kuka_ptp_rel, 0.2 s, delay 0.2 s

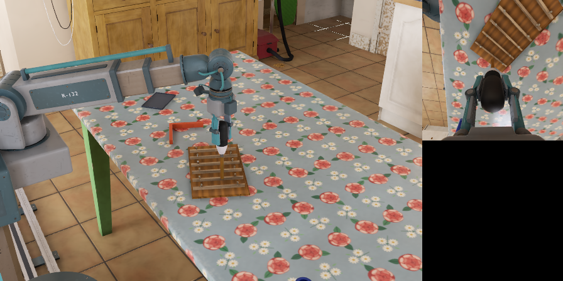R joints 32 99 67 67 1 -99 44, 551 -307 198, 1 0 -100, 97 25 1, 36. Torso joints 605. Base. Camera -124 -1386 914, 44 75 -50, 86 -52 -2

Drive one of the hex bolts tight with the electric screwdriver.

PTP_REL {A1 0.43, A2 0.29, A3 -6.2, A4 -6.2, A5 0.00, A6 -0.30, A7 -0.43}
GRIP(20.3)
